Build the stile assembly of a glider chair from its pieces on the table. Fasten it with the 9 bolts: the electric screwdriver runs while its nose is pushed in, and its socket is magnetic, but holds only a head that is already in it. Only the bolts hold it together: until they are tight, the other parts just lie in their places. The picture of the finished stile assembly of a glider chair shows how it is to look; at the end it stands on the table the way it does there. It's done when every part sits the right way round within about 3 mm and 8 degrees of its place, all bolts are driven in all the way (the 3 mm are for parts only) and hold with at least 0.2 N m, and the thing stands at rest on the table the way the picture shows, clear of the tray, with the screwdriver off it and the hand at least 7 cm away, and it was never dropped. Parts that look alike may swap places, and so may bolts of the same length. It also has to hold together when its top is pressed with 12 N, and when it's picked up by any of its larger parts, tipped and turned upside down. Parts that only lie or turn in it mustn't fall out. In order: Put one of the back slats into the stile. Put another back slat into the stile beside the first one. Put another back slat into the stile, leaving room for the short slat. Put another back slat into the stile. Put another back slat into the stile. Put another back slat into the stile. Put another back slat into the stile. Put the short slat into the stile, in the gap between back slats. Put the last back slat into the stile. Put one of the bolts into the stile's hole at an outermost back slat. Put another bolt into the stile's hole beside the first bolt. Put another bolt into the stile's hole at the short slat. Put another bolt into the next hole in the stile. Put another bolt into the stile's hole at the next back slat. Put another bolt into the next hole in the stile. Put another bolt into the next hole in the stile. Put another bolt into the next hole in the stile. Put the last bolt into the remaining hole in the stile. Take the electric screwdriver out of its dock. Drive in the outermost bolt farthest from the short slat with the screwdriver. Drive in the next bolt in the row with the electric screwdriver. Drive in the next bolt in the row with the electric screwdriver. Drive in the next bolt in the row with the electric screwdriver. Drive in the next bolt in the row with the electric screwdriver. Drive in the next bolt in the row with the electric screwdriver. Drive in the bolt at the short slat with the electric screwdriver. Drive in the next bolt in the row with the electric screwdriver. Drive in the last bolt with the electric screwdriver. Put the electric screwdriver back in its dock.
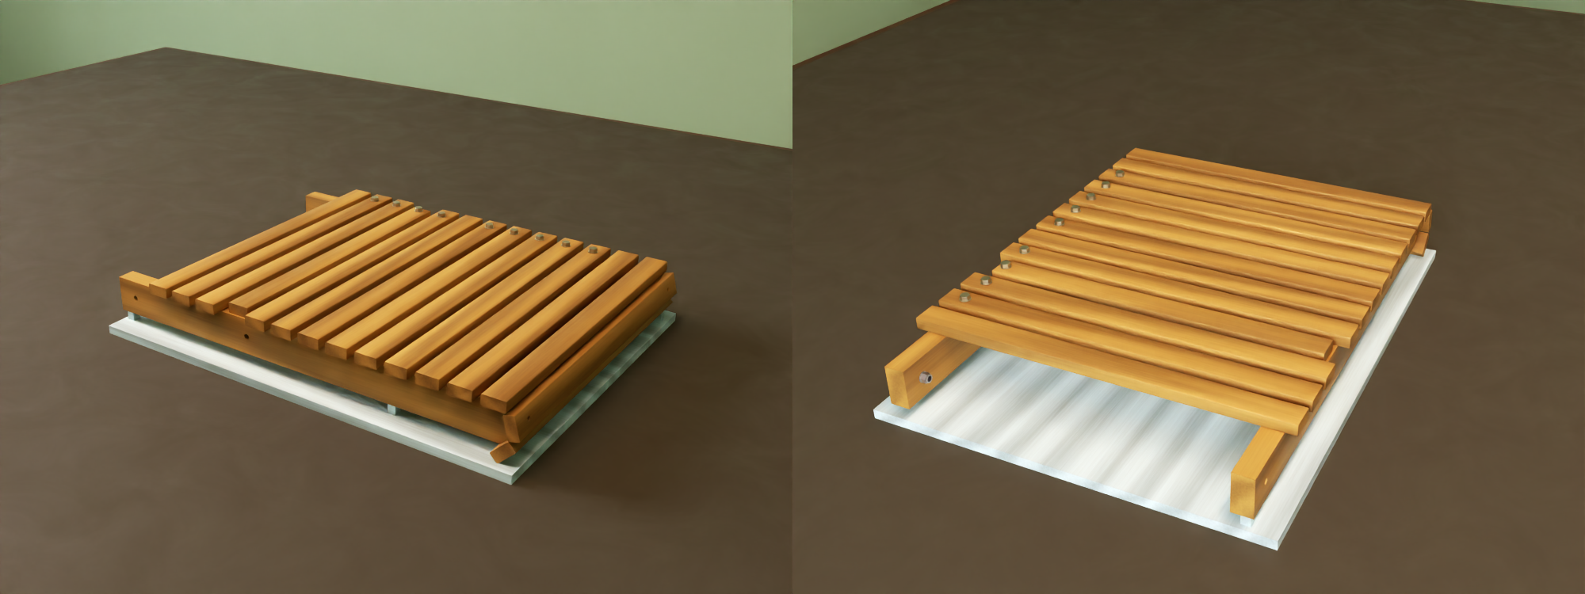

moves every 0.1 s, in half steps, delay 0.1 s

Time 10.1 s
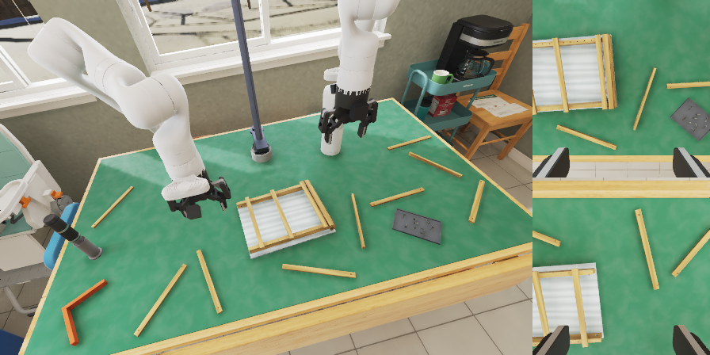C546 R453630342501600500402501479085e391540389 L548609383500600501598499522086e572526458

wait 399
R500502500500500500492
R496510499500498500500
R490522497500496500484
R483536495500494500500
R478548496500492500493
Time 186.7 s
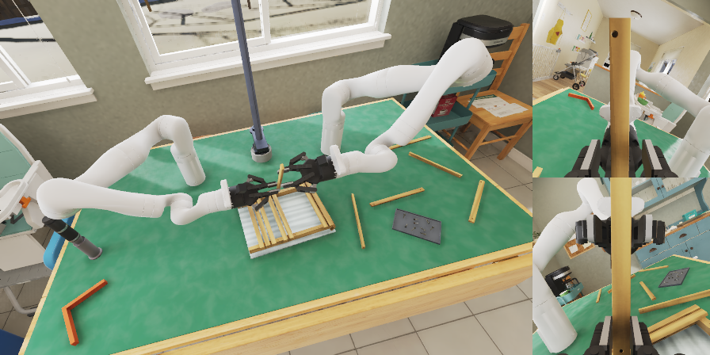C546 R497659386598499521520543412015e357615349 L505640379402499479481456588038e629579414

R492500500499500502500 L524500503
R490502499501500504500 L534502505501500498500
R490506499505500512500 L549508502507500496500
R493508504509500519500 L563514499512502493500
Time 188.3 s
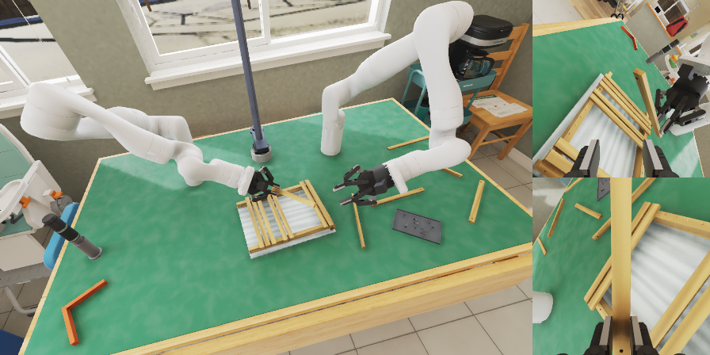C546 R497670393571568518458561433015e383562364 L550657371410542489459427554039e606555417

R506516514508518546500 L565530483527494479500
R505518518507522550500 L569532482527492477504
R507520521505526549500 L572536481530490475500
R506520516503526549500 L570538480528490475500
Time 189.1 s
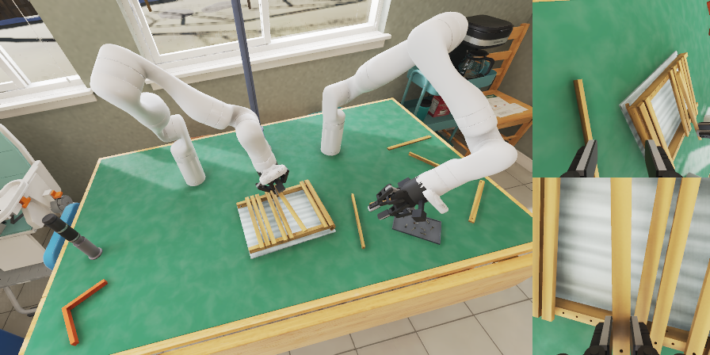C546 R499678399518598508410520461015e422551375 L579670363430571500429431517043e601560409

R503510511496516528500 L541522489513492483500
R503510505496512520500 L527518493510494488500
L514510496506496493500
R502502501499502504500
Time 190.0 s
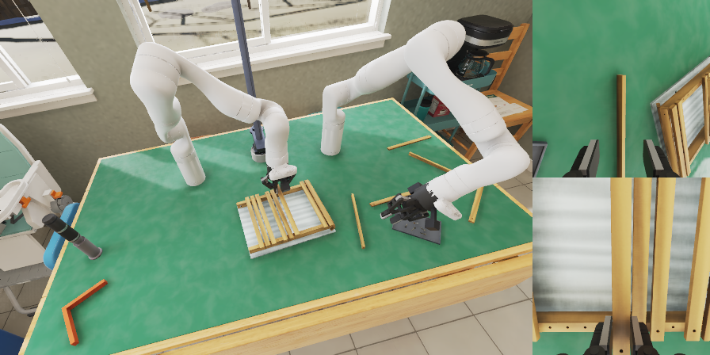C546 R500680401499600504404501472015e440553380 L587675361438579504422438505040e598563405

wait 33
R499502502
R499504502
R499508502
R501510502
R501512502498500499500
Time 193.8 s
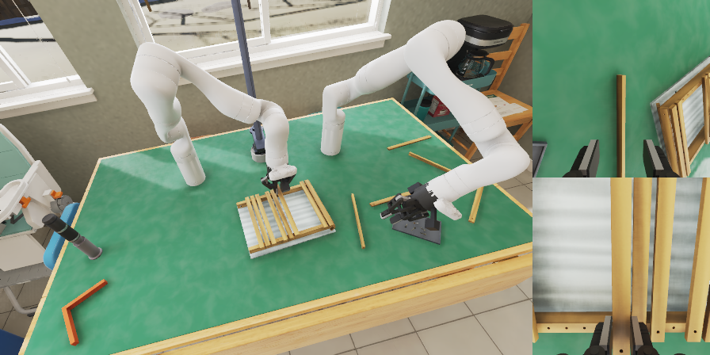C546 R500681401499600504404501472015e440554380 L587675361438579503422438505040e598563405

R499514502
R499514502
R499512504
R501510502
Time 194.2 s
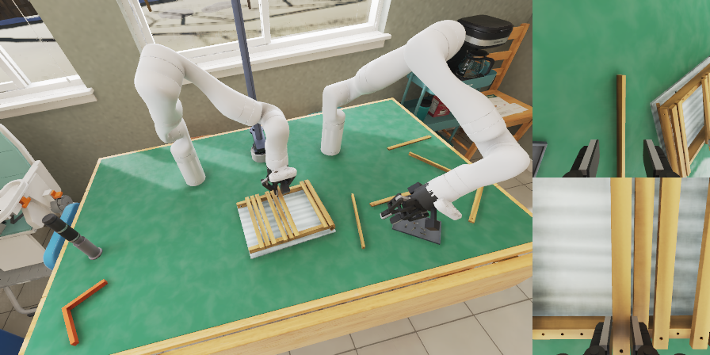C546 R500684402499600504404500472015e442555380 L587675361438579503422438505040e598563405

R500510500
R500508500
hold
R500504500500500500500
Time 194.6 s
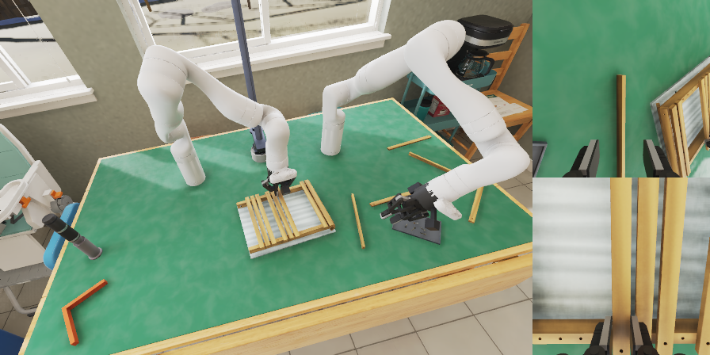C546 R500686402500600503404501472015e443555380 L587675361438579503422438505040e598563405

hold
R500502500
hold
hold
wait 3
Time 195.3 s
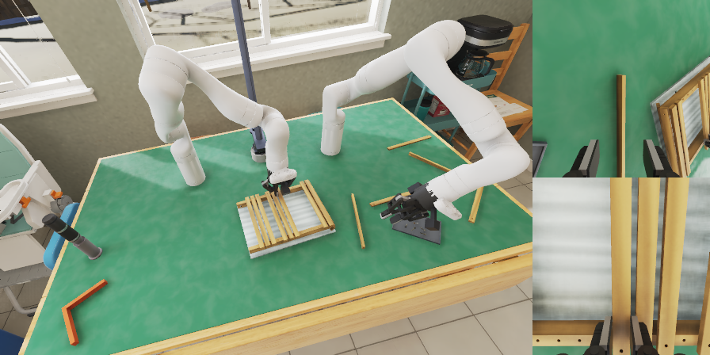C546 R500686402500600503404501472015e443555380 L587675361438579503422438505040e598563405

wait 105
R500500500500500500514
R500500500500500500505
hold
hold
L499500502501500498500
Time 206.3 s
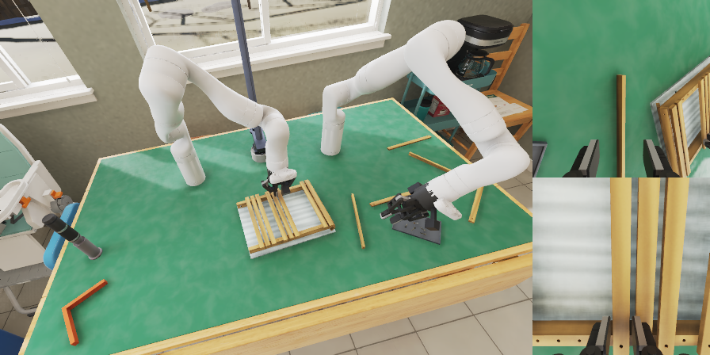C546 R500686402500600503404501472020e443555380 L587675361438579503422438505040e598563405

R500494500 L493502502500500492500e475488499
R498486499 L485502502498500485500
R491478495 L472502504497502474500
R482472491 L466504509498500462500
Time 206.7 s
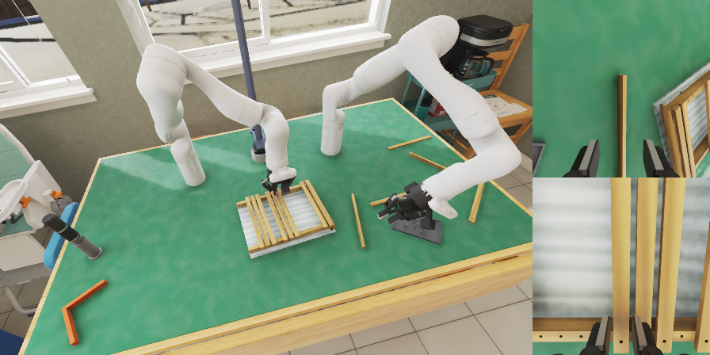C546 R500684402500600503404501472020e442555381 L585675361444583503417444506040e594560405

R471464484 L452504509497500451500
R465458477 L449504512497500445500
R449456467 L449502510496502447500
R438454462500500500504 L456502508495500451500
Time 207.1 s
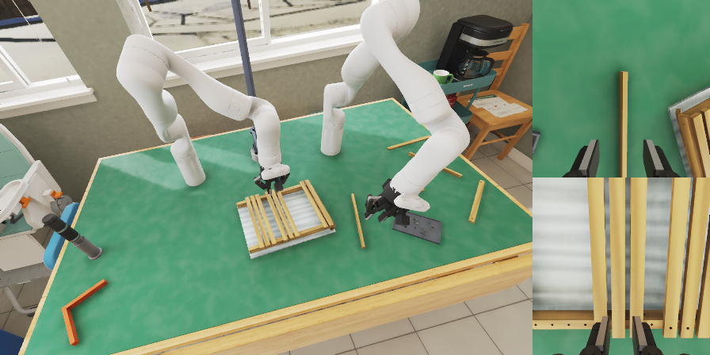C546 R493676398500600503404501472020e434550382 L575676363474597502404474507040e571548412

R428452453 L467502507496500462500
R423452449498500499507e404470514 L474500505498500472500
R423452451 L489500501499500483500
R424450451499500502505
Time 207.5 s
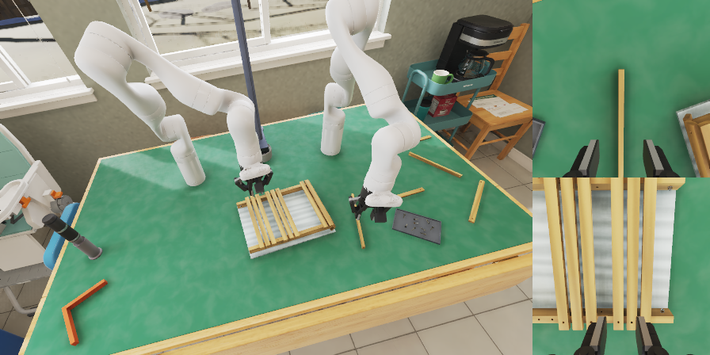C546 R478666388501600502404501472027e415543385 L569677364498600499400498507040e551544418

R423450451499500502500
R423450449499500502506
R421452450
R421452448500500500500
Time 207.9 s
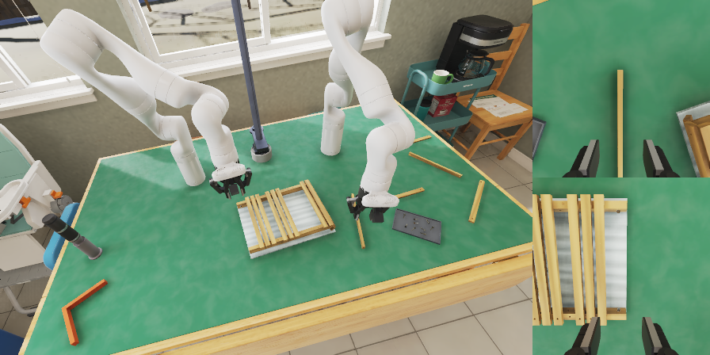C546 R462655378501600501404501471037e397537392 L569677364500600499400500507040e549544419

R421454448500500500503e433492537
R424456451
R433464458499502502500
R445470466
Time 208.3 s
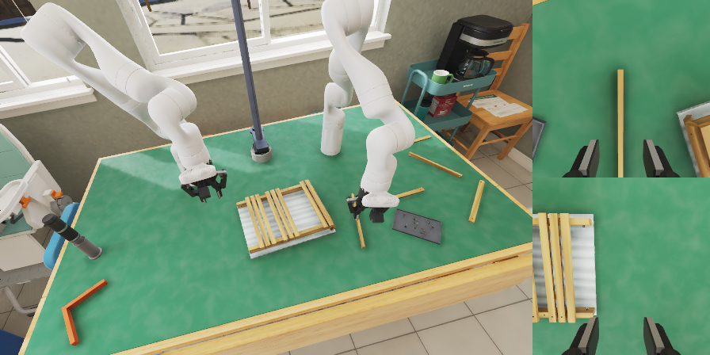C546 R446646368501600500404501471040e383535401 L569677364500600499400500507040e549544419

R459476476
R472484482500500500500
R486492490
hold
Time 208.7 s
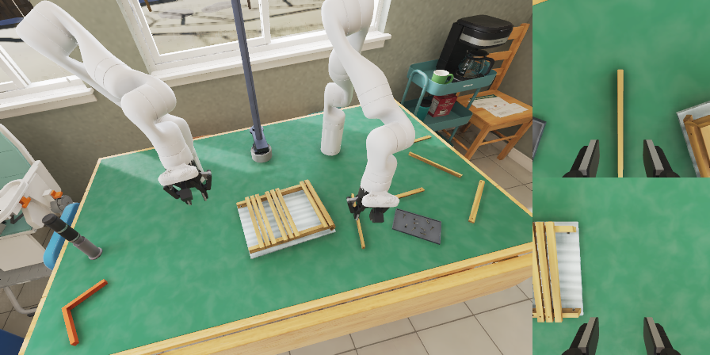C546 R438641364501600500404501471040e377534406 L569677364500600499400500507040e549544419

hold
R500500500
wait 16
L499504502500500500494
L500510506
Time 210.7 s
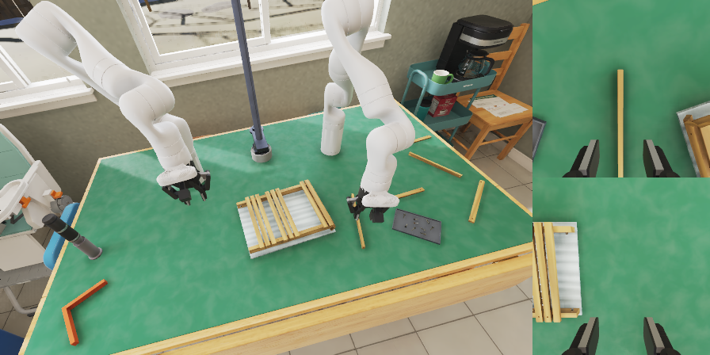C546 R438641364501600500404501472040e377534406 L569677364500600499400500507040e549544419

L502520513500500500487
L505530520
L503540526
L504548528e499512483
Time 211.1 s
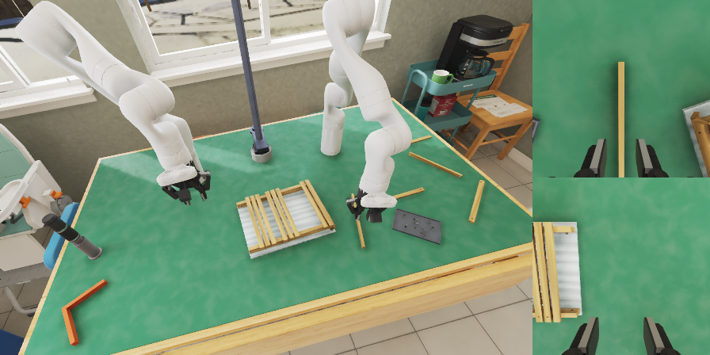C546 R438641364501600500404501472040e377534406 L569682368500600499400500507027e549545418

L504548528
L503546526
L501536519
L501530513
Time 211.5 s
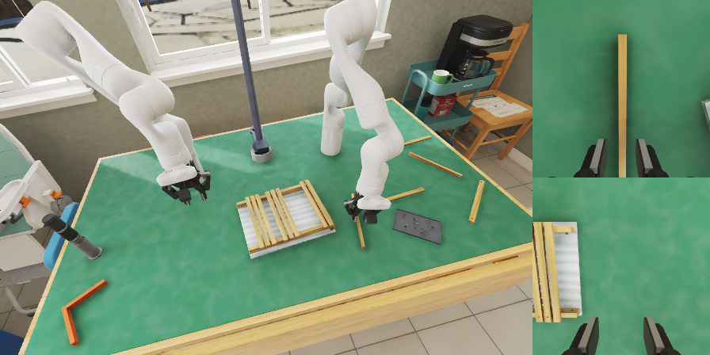C546 R438641364501600500404501472040e377534406 L570692373500600499400500507027e550547414

L500522506
L499514502
L498506499
L500502500
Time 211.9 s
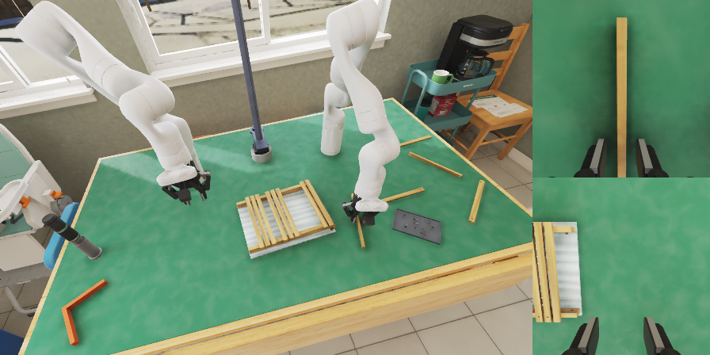C546 R438641364501600500404501472040e377534406 L570696374500600499400500507027e551549411

L500500500500500500473
L500500500
hold
hold
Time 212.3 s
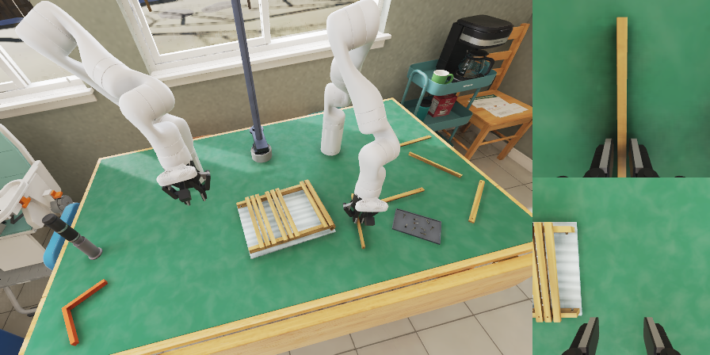C546 R437641364501600500404501472040e377534406 L570696374500600499400500507007e551550411

hold
hold
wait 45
R504500499498494499500e496504493 L500494500
R512500501498486499503 L500486500
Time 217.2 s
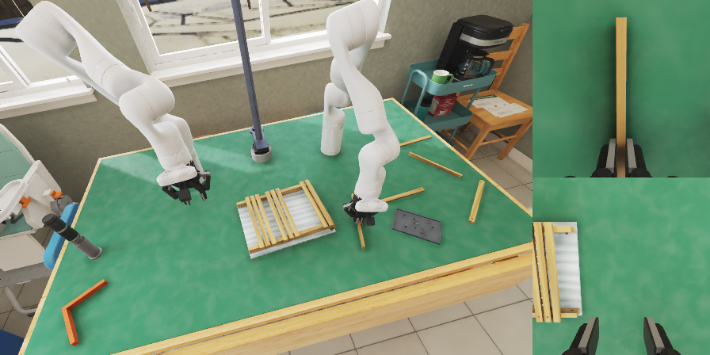C546 R438641363501600500404501471040e377534406 L570696374500600499400500507006e551550411

R518500501497476497503 L496474499500498500500
R527498501495464495503 L494466500501496502500
R534500499495452495497 L487460501503488505500
R544500498493444494500 L483460501504478507500
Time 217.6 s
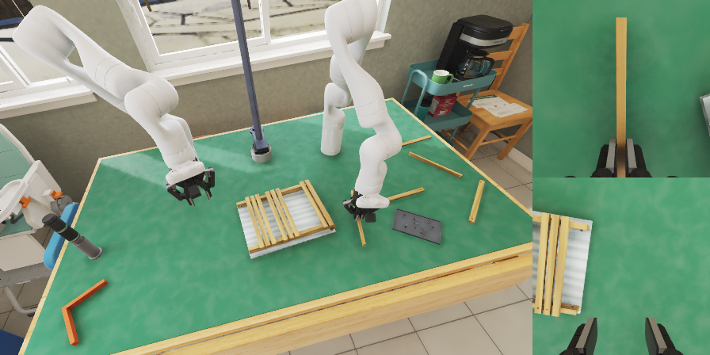C546 R442641364504600498412502452039e375536403 L569690374499600499400499505006e550547414

R549500497489438495500 L473458499505466512500
R548500499489434495500 L466460501508456517500
R548498499487432494500 L458466502511446520500
R549498497487432494500 L449474502514440523500
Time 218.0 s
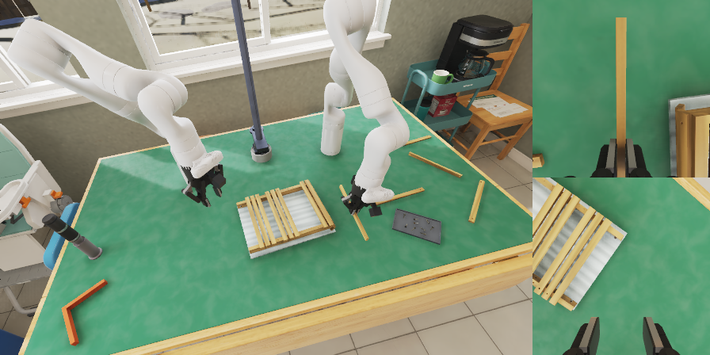C546 R452641363510599494443501418039e374540395 L563681374489599502403490477006e550544419

R551498498485432496503 L447476504518438524500
R547500497484434498503e501532452 L449476502522438525500
R548498499484434498503 L449476502524438524500
R549498497482436497503 L449478504527438522500e494512484
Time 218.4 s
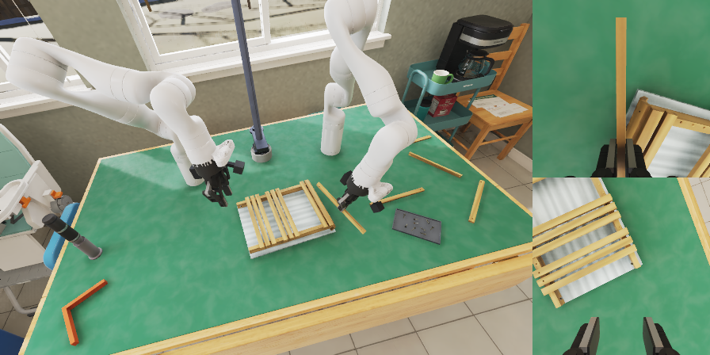C546 R462641363516598490489492401039e373546386 L552676375471596506426482435006e551544419

R551498498480436498503 L449476504529440521500e486514484
R548500499479438500495 L448476502531444521500
R548500499479438500500 L449476504534446520500e485518481
R548498499479438500500 L450476507536448519500
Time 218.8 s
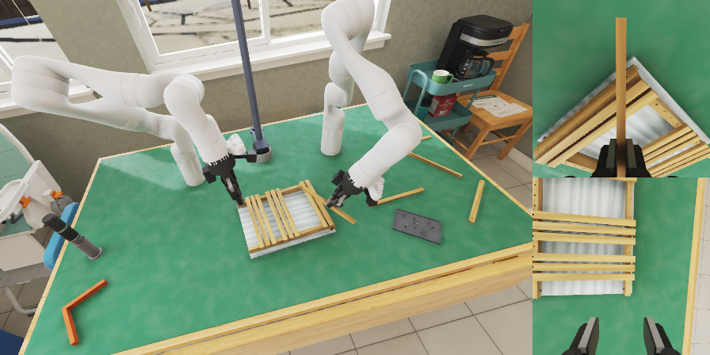C546 R472641362522596486535478409036e376552377 L541671376454588510463491408006e549546416

R546498499477440500500 L448476506536450519500
R546498499477442502500 L453476503539452517500
R542498498477444502500e523526469 L455478504541454518500e490522476
R542496498477446502500 L453476503543456516500
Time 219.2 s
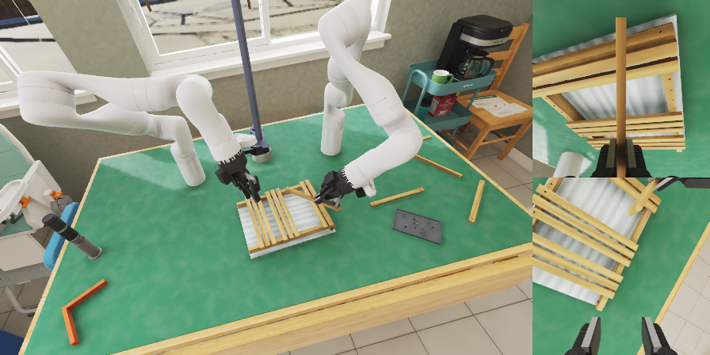C546 R482640362528594482570467437037e381557370 L531666377440579513498515401006e547549413

R537498496479450502503 L451476505545458517500
R534498499480458503500 L453474505546460515500
R526500497485468502500 L457474504546462515500e494516484
R521500500489478501500 L455476506546464515500
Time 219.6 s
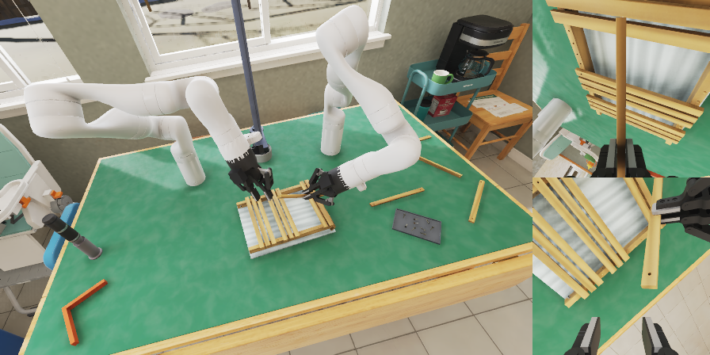C546 R490640361533592479587462470041e385562364 L522660378428567516524547415006e545553409

R513500499492484500496 L455478506548466514500
R508500500494490500500 L455478506550468514500
L455476504552470515500
L460478503548472514500
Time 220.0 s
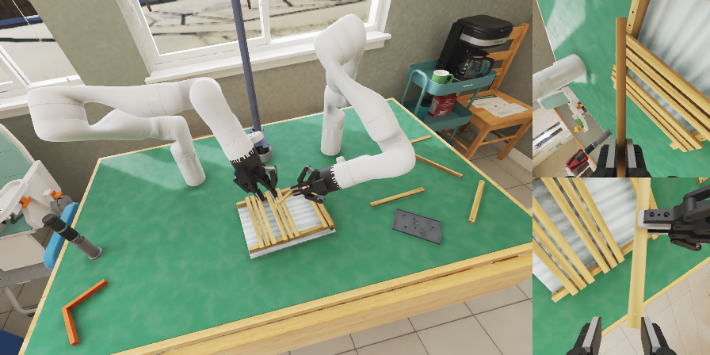C546 R492640361535591478590461481036e387563363 L512656379418553519536575445006e543556406

L466482503541478510500
L474486503531484509500
L481488501523490507500e492512491
L490494499513494504500
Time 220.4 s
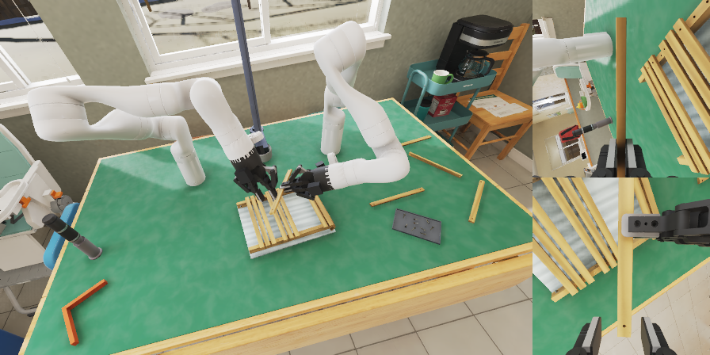C546 R492640361535591478590461481036e387563363 L505652379411542519536589473006e543559403

hold
hold
L500500500
hold
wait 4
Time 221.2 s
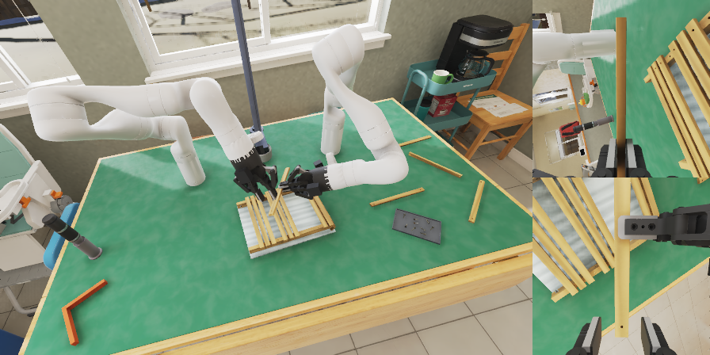C546 R492640361535591478590461481036e387563363 L505652379411541520536590477006e542560402

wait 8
R500500500500500500495
R500504500
R502508499501500498492
R505512497
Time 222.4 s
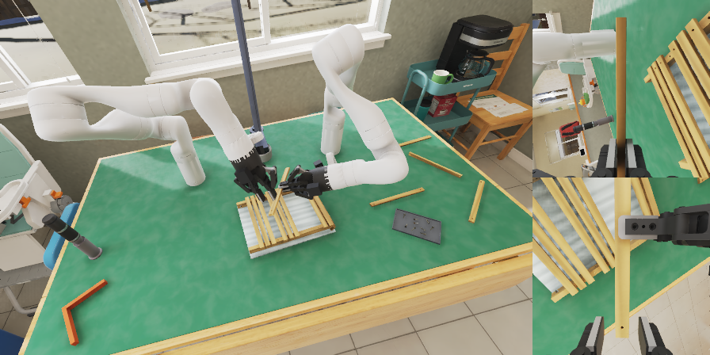C546 R492640361535591478590461481026e387563363 L505652379411541520536590477006e542560403

R505514495499500498500
R507516496
R507520496499500498500e505514489
R507518496
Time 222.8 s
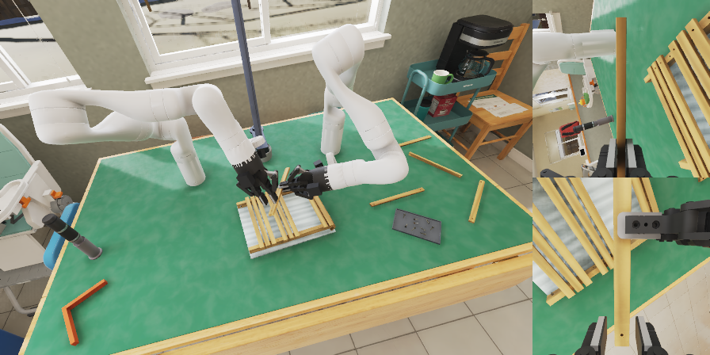C546 R494644360536590477590459481026e388564362 L505652379411541520536590477006e542560403

R505516495
R505512497
R502510499
hold
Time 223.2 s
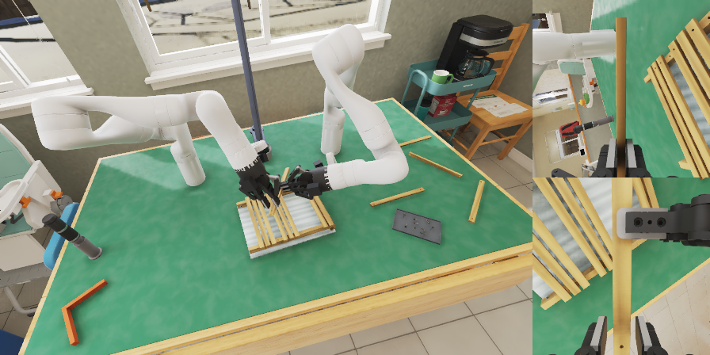C546 R495647360537590477589459482026e389567360 L505652379411541520536590477006e542560403

R502502501
hold
hold
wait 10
R500500500500500500474
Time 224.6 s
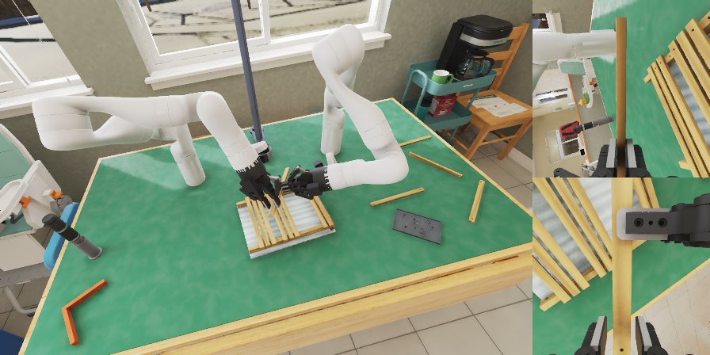C546 R495647360537590477589459482026e389567360 L505652379411541520536590477006e542560403

hold
hold
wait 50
L500500500500500500523
hold
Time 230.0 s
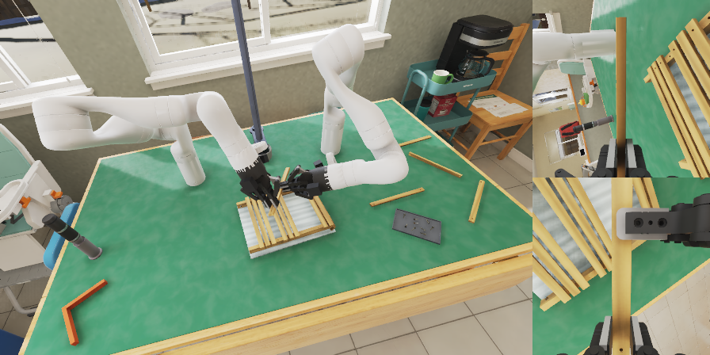C546 R495647360537590477589459482015e389567360 L505652379411541520536590477006e542560403

hold
hold
hold
R498500499 L504498499
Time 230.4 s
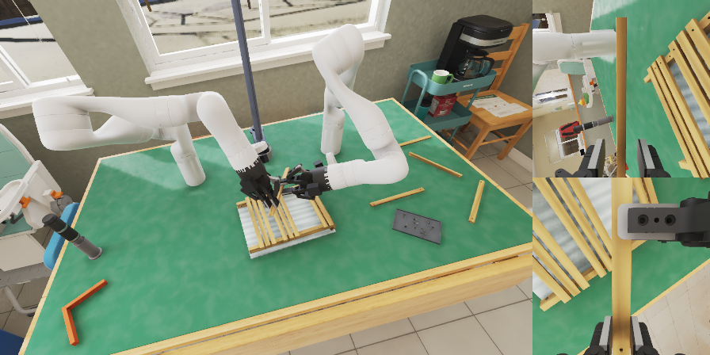C546 R495647360537590477589459482015e389567360 L505652379411541520536590477030e542560403

R498502501 L513494498
R493504502 L524490494e527492501
R493506504502502499500 L535490493498500499500e543484504
R492508506505510497500 L549492495495502495500
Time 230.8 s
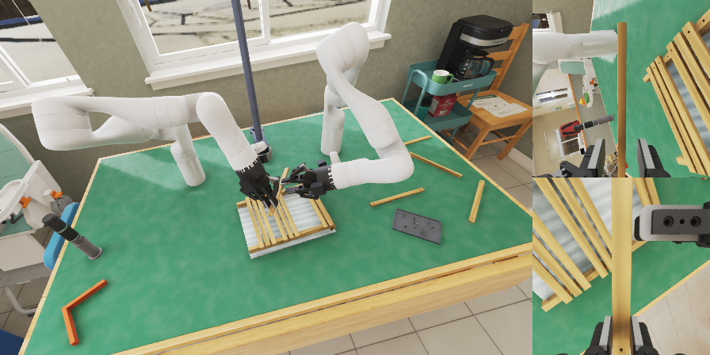C546 R494648360537590477589459481015e389567360 L508650379411541519536590477030e545559403

R492512512509518498500 L565494500490504491500
R495516517515528500500 L578500504485506487500
R502520523519538499500 L587512508482508482500
R506522529523546498500e535464524 L592518514479512479500
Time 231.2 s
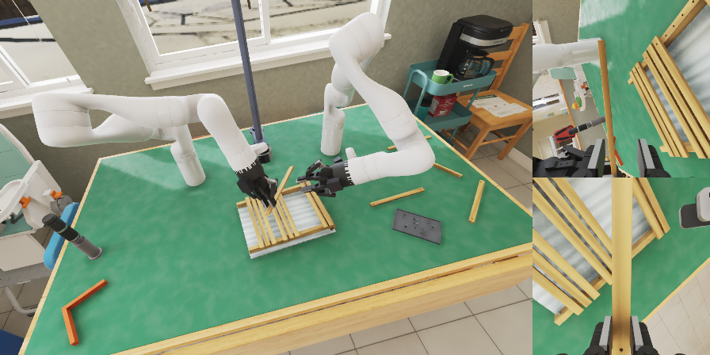C546 R493651363535591479584460464015e389565361 L522650379414549518542585469030e552556404

R510524536526552497500e542438549 L593526518476514474505
R510524538526558497500e551424569 L596528521475514472500
R510526538525560499500e558426575 L597528524475516472504
R510526538525560499500e562434576 L601528525477518473500
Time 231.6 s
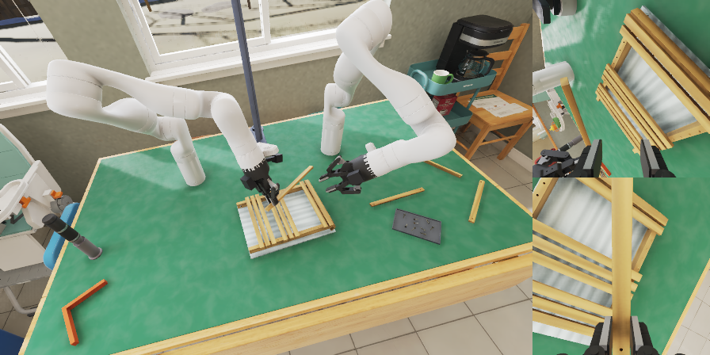C546 R495656370529594483561468428015e399554370 L542655383426565515552570451034e557551408

R510524538525560499500e564446574 L601530525479520471500
R509524536523560500500e564456568 L599532524479520471500
R509522534520558502500e561470557 L595532523481520472500
R510522532520558502500e556482545 L593530522483520472503
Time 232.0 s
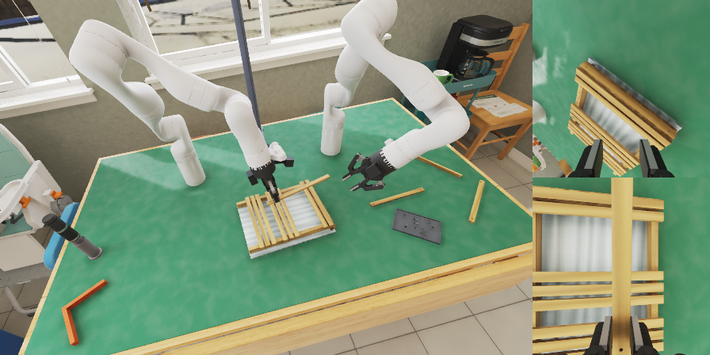C546 R497662378522597488523483404015e412542385 L563661388442580513555550433034e560547412

R510522532518556503500 L589528523483520472500
R508524531516554502500e546498521 L587528523484520475504
R507524533515554504500 L588528521485520473500
R508522531515556504500e545502519 L588526521487520473500
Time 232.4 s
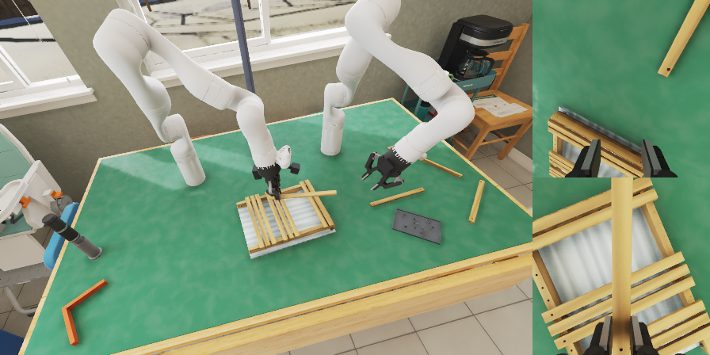C546 R499667384516598492483495402015e423540392 L582667392459591509552532421038e563545415

R510522532515556506500 L586522520487520473500
R512524532513554506500e548504522 L588524521489520474503
R511524534510554507500 L586524518489520472500
R511522534510556507500e547506524 L584524520491522473500
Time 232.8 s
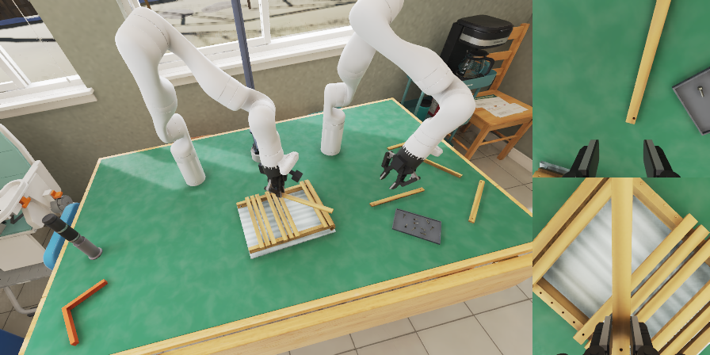C546 R501672391510599497445503417015e433540396 L600672397477597505544515411041e565543418

R511522534510556507500 L578522518491520474500
R512524532508556509500 L574520517492518477500
R510522530508554509500 L565518514495516480500
R507520525506546508500e528516496 L549512512497512482500
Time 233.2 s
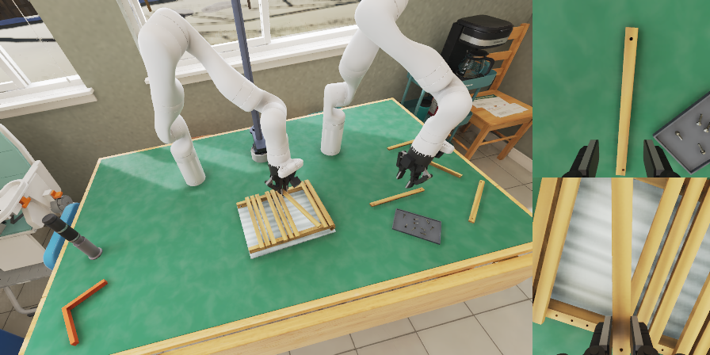C546 R504677398503600501416503447015e443542400 L616676400494600501532503405041e568543419

R507516521505538505500e518518482 L533510509498508487500
R503512518505526505500 L516504502
R502508509503518503500
R501504504
